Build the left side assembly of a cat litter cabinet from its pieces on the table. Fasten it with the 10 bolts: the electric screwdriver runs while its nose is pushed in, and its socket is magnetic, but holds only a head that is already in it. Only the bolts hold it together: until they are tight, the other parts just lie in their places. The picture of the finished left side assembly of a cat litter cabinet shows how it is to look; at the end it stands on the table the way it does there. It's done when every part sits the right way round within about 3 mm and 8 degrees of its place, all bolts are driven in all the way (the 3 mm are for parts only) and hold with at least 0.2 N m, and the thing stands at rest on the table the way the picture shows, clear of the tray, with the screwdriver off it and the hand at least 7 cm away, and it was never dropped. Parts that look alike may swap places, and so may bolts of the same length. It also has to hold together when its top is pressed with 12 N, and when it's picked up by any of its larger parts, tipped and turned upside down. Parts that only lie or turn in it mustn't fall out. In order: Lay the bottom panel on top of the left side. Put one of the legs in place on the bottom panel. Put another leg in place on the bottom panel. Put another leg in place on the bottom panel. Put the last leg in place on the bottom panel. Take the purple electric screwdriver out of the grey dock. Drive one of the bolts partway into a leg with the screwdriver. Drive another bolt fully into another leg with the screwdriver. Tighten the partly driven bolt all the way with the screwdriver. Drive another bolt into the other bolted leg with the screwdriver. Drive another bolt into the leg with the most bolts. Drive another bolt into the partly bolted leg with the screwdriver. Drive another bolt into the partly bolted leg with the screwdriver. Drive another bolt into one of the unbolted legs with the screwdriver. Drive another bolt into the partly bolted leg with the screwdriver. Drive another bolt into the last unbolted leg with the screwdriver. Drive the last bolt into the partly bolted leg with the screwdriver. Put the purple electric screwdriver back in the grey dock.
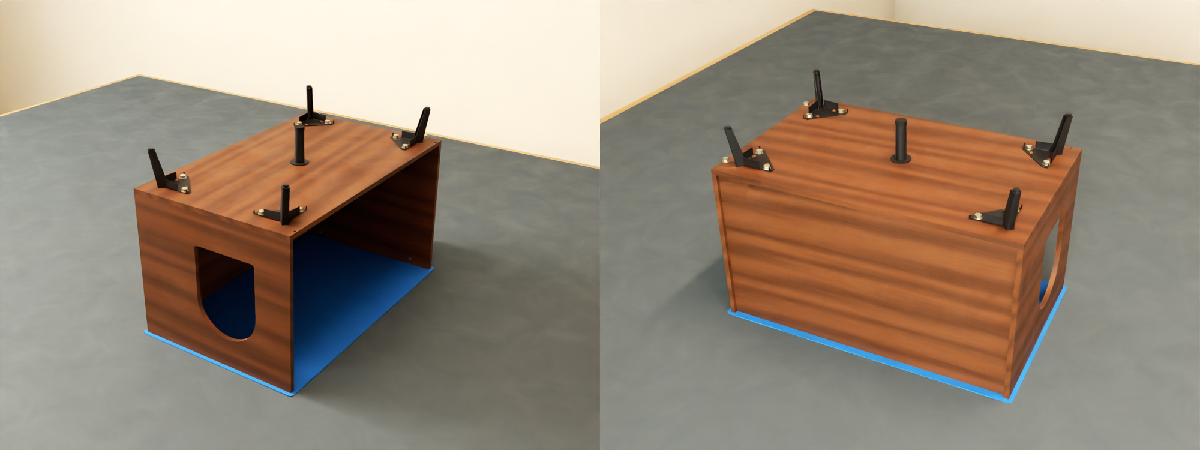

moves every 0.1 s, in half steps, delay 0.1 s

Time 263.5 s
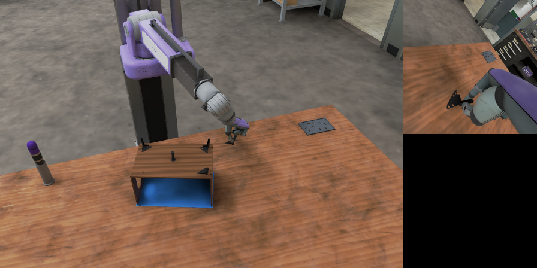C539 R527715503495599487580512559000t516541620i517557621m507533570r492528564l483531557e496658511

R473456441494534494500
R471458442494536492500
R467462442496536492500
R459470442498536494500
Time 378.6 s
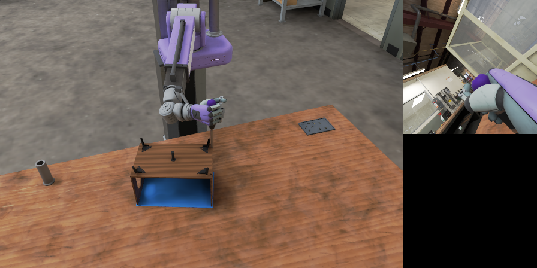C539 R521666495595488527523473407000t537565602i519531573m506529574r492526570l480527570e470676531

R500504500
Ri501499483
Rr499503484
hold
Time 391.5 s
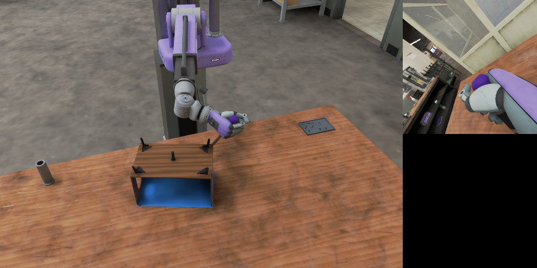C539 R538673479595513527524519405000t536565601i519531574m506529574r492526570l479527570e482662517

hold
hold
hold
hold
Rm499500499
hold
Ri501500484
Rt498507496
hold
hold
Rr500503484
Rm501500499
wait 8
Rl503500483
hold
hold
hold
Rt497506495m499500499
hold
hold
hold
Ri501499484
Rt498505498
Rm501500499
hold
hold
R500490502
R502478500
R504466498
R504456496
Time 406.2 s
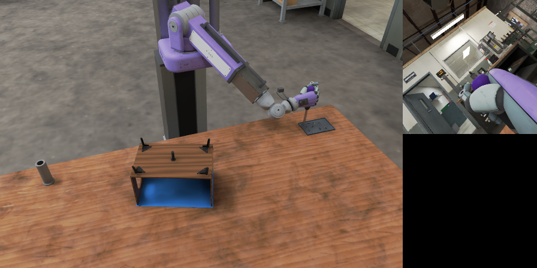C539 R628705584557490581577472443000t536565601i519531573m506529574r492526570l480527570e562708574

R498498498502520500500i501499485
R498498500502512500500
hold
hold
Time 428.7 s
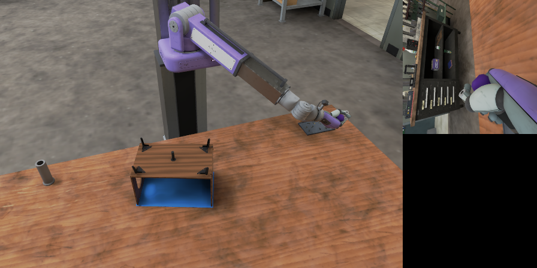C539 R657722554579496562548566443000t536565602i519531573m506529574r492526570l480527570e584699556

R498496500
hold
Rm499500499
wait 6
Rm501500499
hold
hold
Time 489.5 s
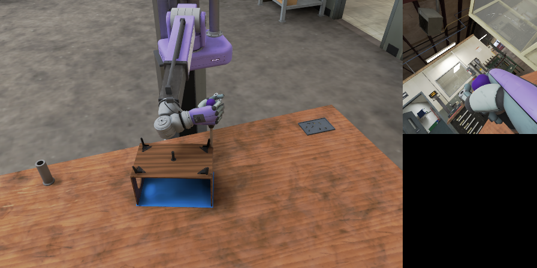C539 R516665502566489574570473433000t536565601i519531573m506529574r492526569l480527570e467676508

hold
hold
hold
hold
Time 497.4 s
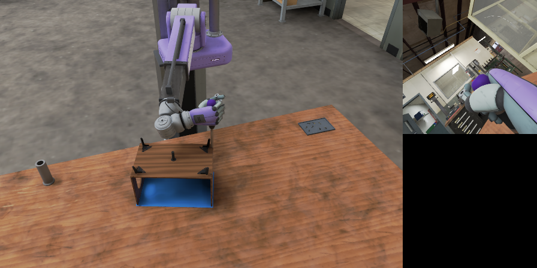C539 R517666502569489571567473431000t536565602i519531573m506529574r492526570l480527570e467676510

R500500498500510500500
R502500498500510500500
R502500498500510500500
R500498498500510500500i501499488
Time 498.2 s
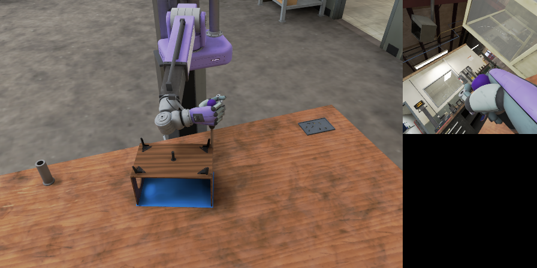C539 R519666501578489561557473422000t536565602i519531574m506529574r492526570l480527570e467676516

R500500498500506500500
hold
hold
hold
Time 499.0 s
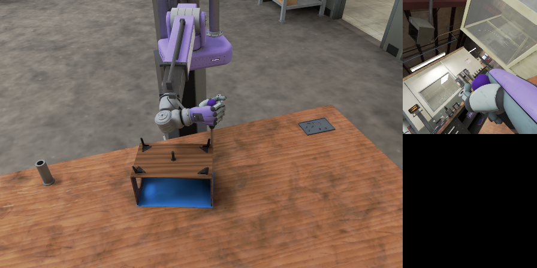C539 R519666500581489558554473420000t536565602i519531574m506529574r492526570l480527570e467676517

Rm500500499
hold
hold
hold
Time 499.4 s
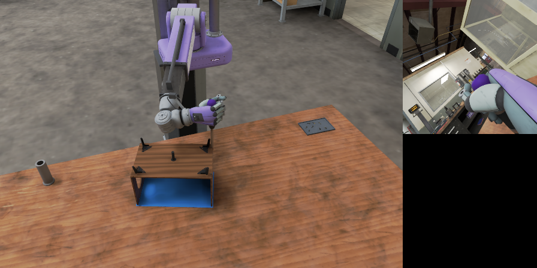C539 R519666500581489558554473420000t536565602i519531574m506529574r492526570l480527570e467676517

hold
Rm500499499
hold
hold
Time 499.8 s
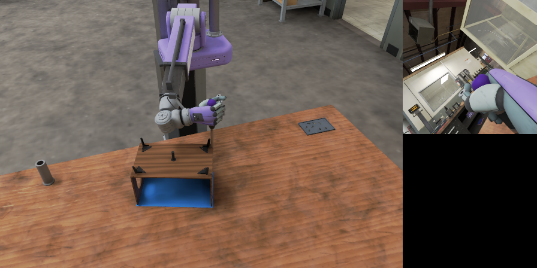C539 R519666500581489558554473420000t536565602i519531574m506529574r492526570l480527570e467676517

hold
hold
hold
hold
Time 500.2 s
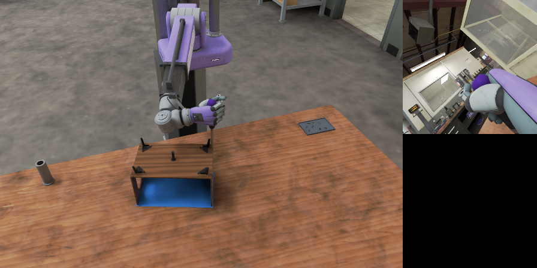C539 R519666500581489558554473420000t536565602i519531574m506529574r492526570l480527570e467676517

Rr499503484
hold
hold
hold
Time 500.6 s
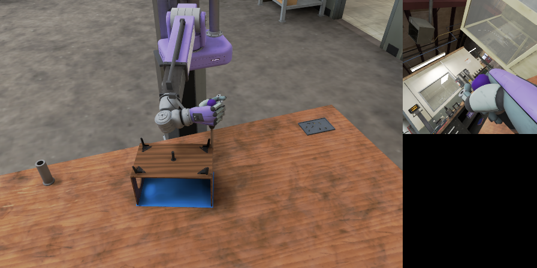C539 R519666500581489558554473420000t536565602i519531574m506529574r491526570l480527570e467676517

hold
hold
Rm500500498
hold
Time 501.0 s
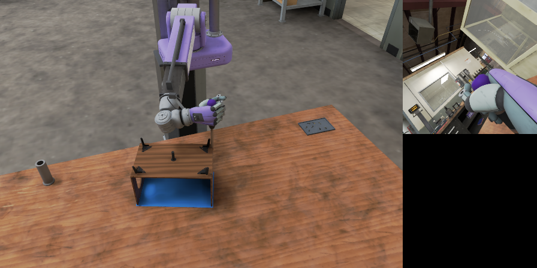C539 R519666500581489558554473420000t536565602i519531574m506529574r491526570l480527570e467676517

hold
hold
Rr500503484
hold
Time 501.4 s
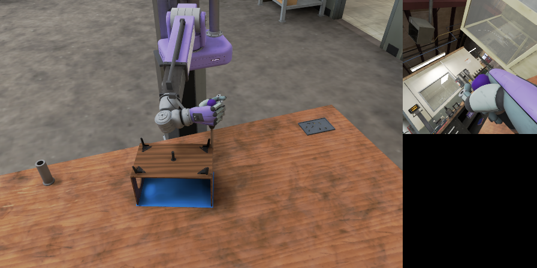C539 R519666500581489558554473420000t536565602i519531574m506529574r491526569l480527570e467676517

hold
hold
hold
Rm500501499
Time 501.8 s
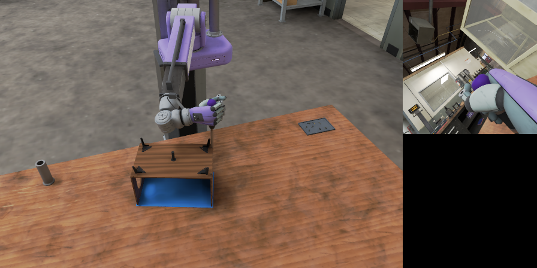C539 R519666500581489558554473420000t536565602i519531574m506529574r492526570l480527570e467676517

hold
hold
hold
Rm500500499
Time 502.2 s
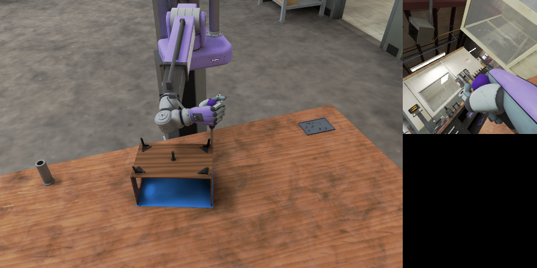C539 R519666500581489558554473420000t536565602i519531574m506529574r492526570l480527570e467676517

hold
hold
hold
hold
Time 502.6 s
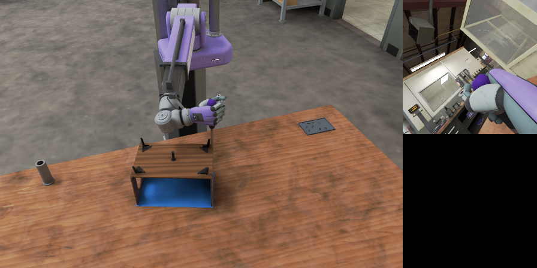C539 R519666500581489558554473420000t536565602i519531574m506529574r492526570l480527570e467676517

Rm500499499
hold
hold
hold
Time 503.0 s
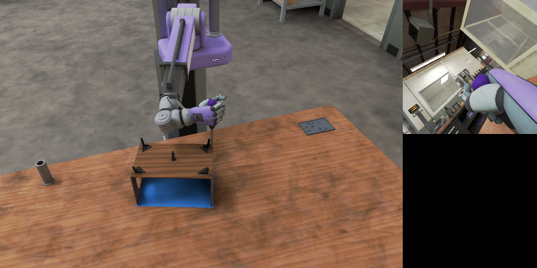C539 R519666500581489558554473420000t536565602i519531574m506529574r492526570l480527570e467676517

hold
R498500498502500500500
R498502498
R500504500
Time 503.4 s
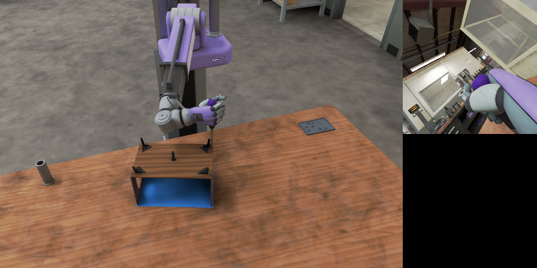C539 R519666500581489558554473420000t536565602i519531574m506529574r492526570l480527570e467676517

R500506502502500498500
R498506502
R498506500
R498504500502500498500
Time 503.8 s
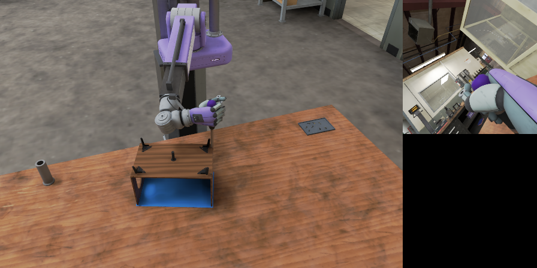C539 R519666500581489558554473420000t536565602i519531574m506529574r492526570l480527570e467677517

Rm500500498
R498504502
R500504502
hold
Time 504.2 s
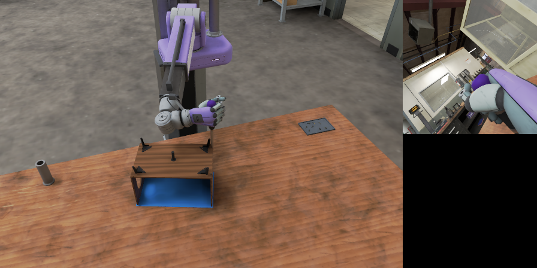C539 R519666500581489558554473420000t536565602i519531574m506529574r492526569l480527570e467677517

R500504500
hold
Ri500499487
R498504500m500501499
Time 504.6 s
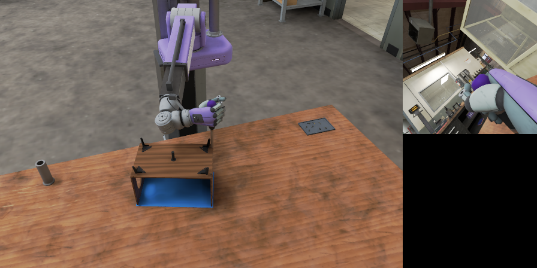C539 R519667500581489558554473420000t536565602i519531574m506529574r492526569l480527570e467677517

hold
hold
hold
hold
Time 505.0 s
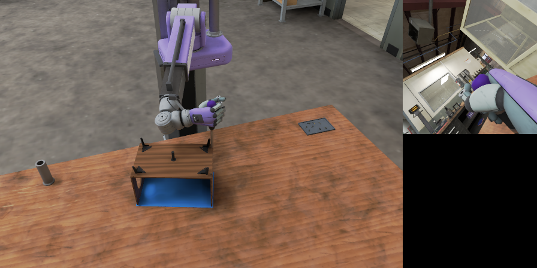C539 R519667500581489558554473420000t536565602i519531573m506529574r492526570l480527570e467677517

R500504502m500500499
hold
hold
hold
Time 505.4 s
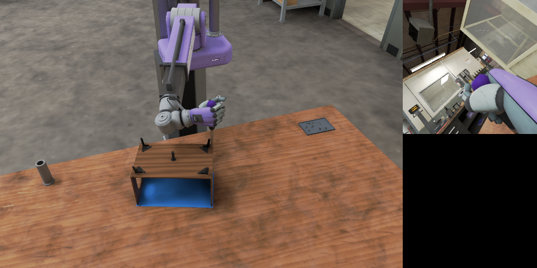C539 R519667500581489558554473420000t536565602i519531573m506529574r492526569l480527570e467677517

R498504500m500499499
Ri501499488
R500504500
hold
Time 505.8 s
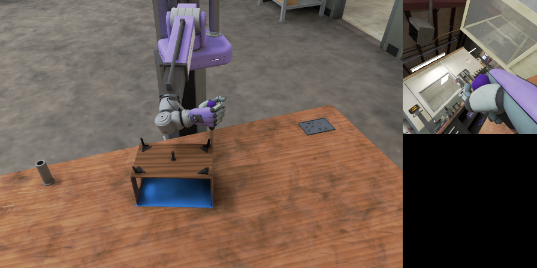C539 R519667500581489558554473420000t536565602i519531574m506529574r492526569l480527570e467678517

R500504500
hold
hold
hold
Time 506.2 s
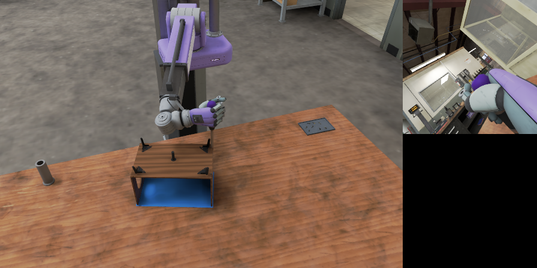C539 R519667500581489558554473420000t536565602i519531574m506529574r492526569l480527570e467678517

hold
hold
hold
Rm500501499
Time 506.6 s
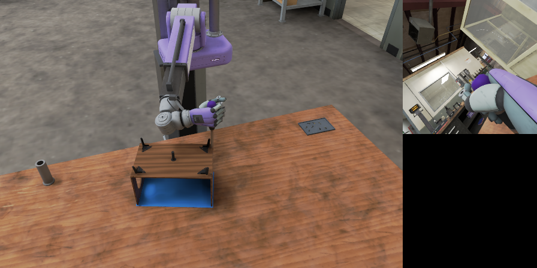C539 R519667500580489558554473420000t536565601i519531574m506528574r492526570l480527570e467678517

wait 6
Rm500500498
hold
Rr499503484
R500500500i501499487
R500496500502500500500
R500494500
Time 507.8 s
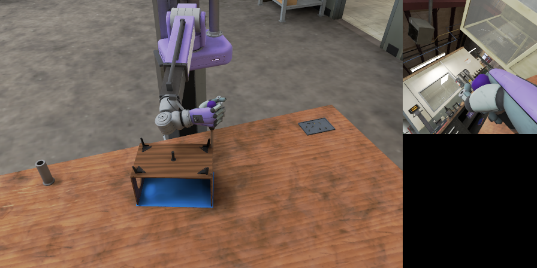C539 R519667500581489558554473420000t536565601i519531574m506529574r491526569l480527570e467677517

R500496500500500500500m500499499
hold
hold
R498500502r500503484
R498504502500500498500
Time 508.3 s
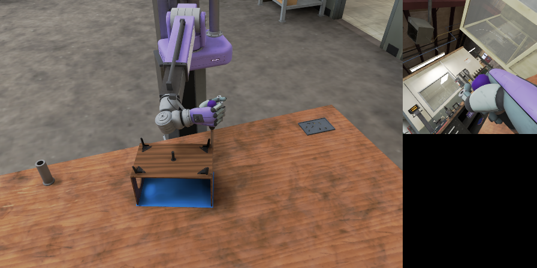C539 R519666500581489558554474420000t536565602i519531574m506528574r491526569l480527570e467677517

R498506502
R498508500502500498500m500500499
hold
hold
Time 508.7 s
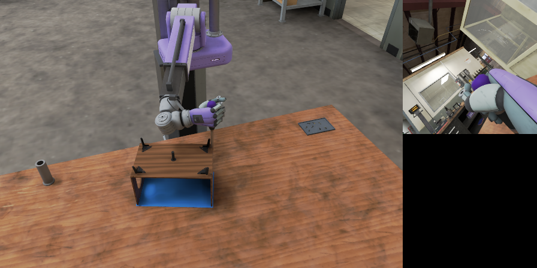C539 R519667500580489559554473420000t536565601i519531573m506528574r492526569l480527570e467678517

hold
hold
Rm500501499
hold
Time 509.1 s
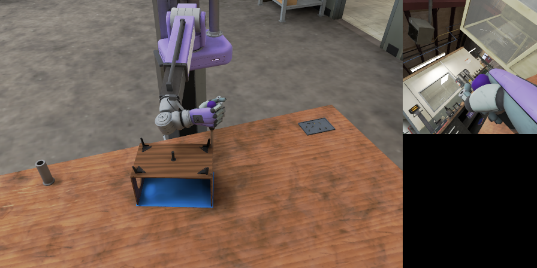C539 R519667500580489558554473420000t536565601i519531574m505529574r492526570l480527570e467678517

R500500500i500499487
R500498500
R500496500500500500500
hold
R498498500
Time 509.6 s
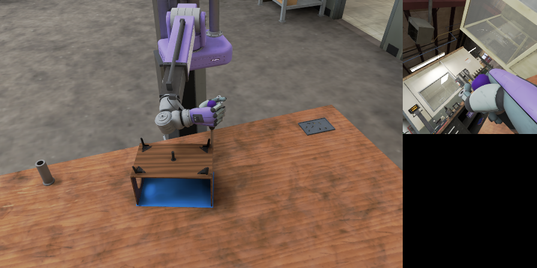C539 R519666500581489558554473420000t536565601i519531573m505529574r492526570l480527570e467677517

hold
R498500500m500500498
hold
hold
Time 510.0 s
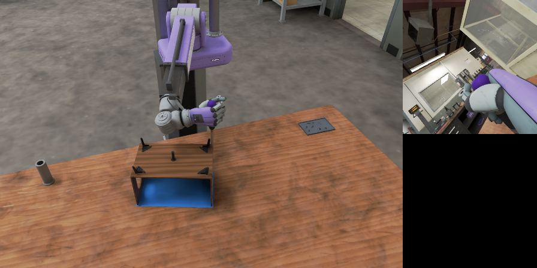C539 R519666500580489558554473420000t536565601i519531573m505529574r492526570l480527570e467677517

hold
Rm500499499
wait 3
Ri501499488
R500500500
R504500496504500502500
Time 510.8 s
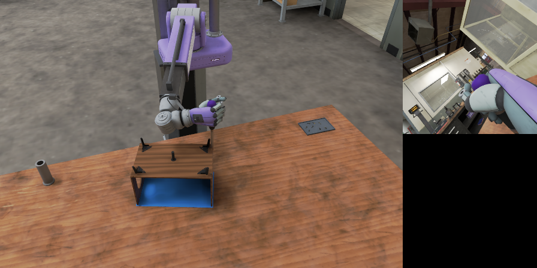C539 R519666500581489558554473420000t536565601i519531574m505528574r492526570l480527570e467677517

R512500491506500508500
R521502483513500513500
R528504472517500517500m500500499
R532508466521500519500
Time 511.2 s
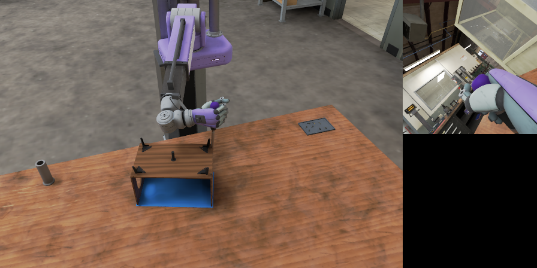C539 R523667496581491558556484419000t536565601i519531574m505528574r492526570l480527570e469674514

R534510464525502521500
R532512466523502521500
R532516468521502521500m500501498
R532518470521502519500
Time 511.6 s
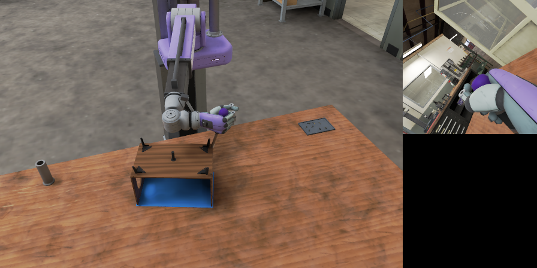C539 R530670489583494556556507418000t536565601i519531574m505529574r492526569l480527570e474670509

R528518470521500519500
R521516477517500515500m500500499
R515510483513502511500
R508502494
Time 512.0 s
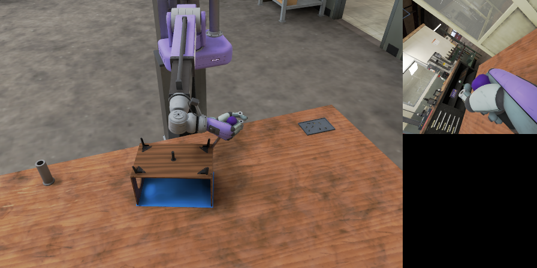C539 R535673483583497556555524420000t536565602i519531574m505529574r492526569l480527570e478668504

R500492498
R498486502
R498484502
R498488502
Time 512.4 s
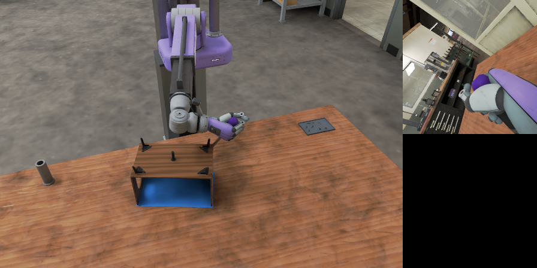C539 R536672483583497555554524420000t536565602i519531574m505529574r492526569l480527570e478667504

R498492502
hold
R498496502500500502500
hold
Ri501499487l504500482
